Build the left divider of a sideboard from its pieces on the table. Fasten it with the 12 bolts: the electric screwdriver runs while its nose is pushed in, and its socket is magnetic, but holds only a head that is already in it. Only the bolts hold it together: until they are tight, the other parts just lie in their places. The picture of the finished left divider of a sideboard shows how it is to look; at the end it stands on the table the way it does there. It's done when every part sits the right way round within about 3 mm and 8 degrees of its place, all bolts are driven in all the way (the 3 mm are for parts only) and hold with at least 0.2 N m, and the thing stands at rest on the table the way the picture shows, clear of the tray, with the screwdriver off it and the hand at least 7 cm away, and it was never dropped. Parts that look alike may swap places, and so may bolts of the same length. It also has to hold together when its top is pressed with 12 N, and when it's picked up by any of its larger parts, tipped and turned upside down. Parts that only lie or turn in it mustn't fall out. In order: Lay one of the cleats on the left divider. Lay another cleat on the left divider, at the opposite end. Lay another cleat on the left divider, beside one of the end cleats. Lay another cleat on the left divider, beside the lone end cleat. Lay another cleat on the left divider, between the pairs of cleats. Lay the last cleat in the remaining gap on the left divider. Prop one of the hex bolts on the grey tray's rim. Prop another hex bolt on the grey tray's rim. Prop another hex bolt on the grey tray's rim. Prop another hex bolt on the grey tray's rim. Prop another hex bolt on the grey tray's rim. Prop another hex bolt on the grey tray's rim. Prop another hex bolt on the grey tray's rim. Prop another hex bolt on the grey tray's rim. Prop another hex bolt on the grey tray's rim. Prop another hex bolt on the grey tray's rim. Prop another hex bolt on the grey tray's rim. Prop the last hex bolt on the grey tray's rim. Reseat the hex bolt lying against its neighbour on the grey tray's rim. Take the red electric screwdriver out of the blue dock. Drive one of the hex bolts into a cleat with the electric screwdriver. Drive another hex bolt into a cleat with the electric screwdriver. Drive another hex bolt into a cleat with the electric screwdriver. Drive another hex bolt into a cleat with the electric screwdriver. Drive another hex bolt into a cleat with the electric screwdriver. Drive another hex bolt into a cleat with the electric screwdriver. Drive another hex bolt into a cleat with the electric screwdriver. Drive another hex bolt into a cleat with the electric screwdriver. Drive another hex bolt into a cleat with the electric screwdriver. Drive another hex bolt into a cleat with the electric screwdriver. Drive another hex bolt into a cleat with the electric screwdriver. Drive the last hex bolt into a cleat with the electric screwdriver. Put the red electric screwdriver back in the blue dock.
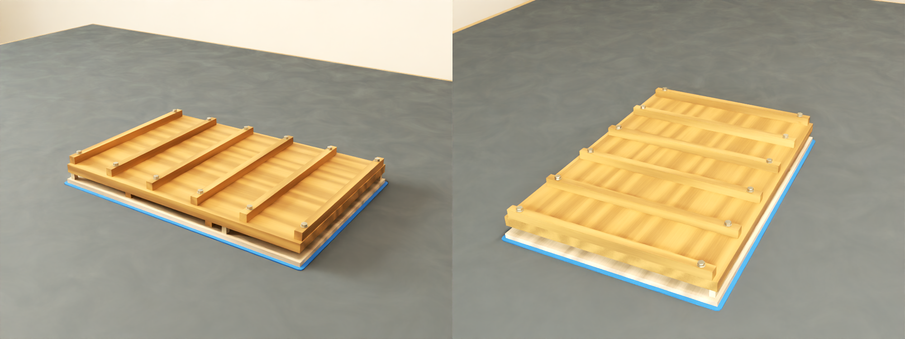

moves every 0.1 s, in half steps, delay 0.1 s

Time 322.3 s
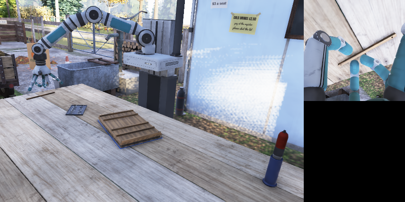C520 R327614599500600499416501555022t500481633i613463629m511515633r489515632l387463629e412496616

B500491500
hold
hold
hold
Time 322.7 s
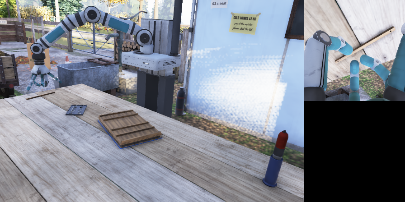C520 R324614601500600499416500555022t500481633i613463629m511515633r489515632l387463629e409496619

hold
hold
hold
hold
hold
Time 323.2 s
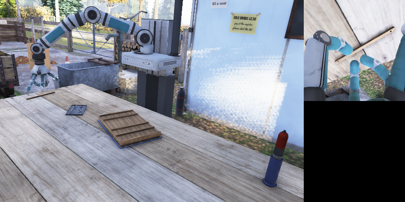C520 R324614601500600499416501555022t500481633i613463629m511515633r489515632l387463629e409497620

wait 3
R501504502
R496516506
R492526509500502500500
R493528511
R495520510
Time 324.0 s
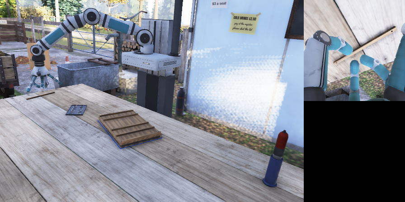C520 R323617602500600499417501555022t500481633i613463629m511515633r489515632l387463629e407500620

hold
R503500501
hold
hold
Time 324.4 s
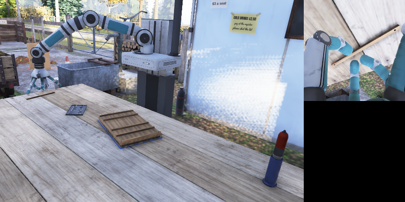C520 R322621603500600499417501556022t500481633i613463629m511515633r489515632l387463629e406503620

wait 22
R501500502
R491514510
R482530517
R481540519500502500500
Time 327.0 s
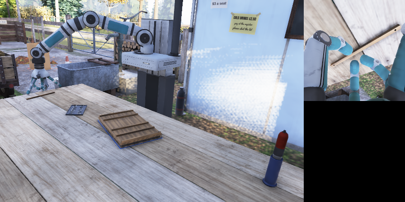C520 R321622604500600499417500556022t500481633i613463629m511515633r489515632l387463629e406505621

R482540517
R487534513
R494528506
R498520501
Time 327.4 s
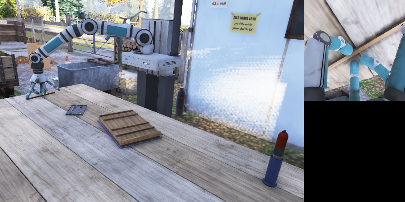C520 R317631607501600499417501556022t500481633i613463629m511515633r489515632l387463629e403515622

R502514499
R502506499
hold
Rr499500501
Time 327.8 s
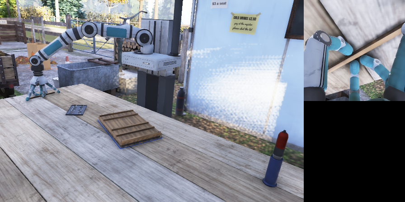C520 R316634607500600499417501556021t500481632i613463629m511515632r489515632l387463629e403519622

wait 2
Rt500499501
R504498501m501501501r499501501
R504496501t500501501m500499501r500500501
Rt500504500m498496500r502497500
Rt500505500r503496500
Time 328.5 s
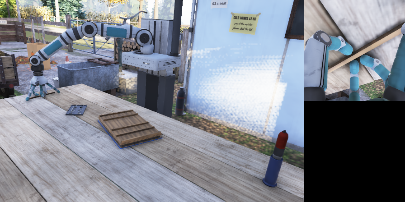C520 R316634607500600500417500556021t500482633i613463629m511515633r489515633l387463629e403519622

Rt500505500m497496500r503496500
Rt500505500m497496500r503496500
Rt500505500m497496500r503496500
Rt500505500m497496500r503496500
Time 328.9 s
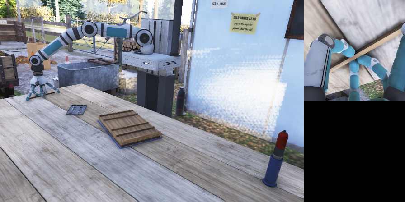C520 R317634607500600499417501556010t500488633i613463629m508510633r492511633l387463629e403519622

Rt500501499m499499499r500499499
Rt500501498i497501502m499499498r501499498l503501503
R504492499i496502504l505501504
R504466499i495502505l505502505
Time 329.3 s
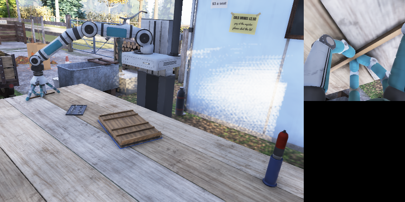C520 R317634607500600500417501556008t500488633i611464630m507510633r493510633l388464630e403518622

R511444494501502502500l505501504
R533442480l503501503
R557454464500504500500i500499500l501500501
R574472450499506498500i501499499l501500501
